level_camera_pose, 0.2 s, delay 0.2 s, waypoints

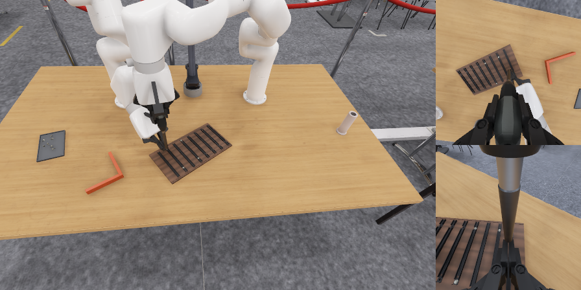R -171 652 538, 57 60 -56, -70 0 -71, 2. L -152 463 517, 1 100 1, -96 1 -28, 30. Camera 1514, 4 77 64, 100 -6 0
R457663385557560444430500429002 L462616379501600501404501472030

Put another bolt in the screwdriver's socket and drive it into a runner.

R457663385557560443430500429009 L463615379501600501404501473000
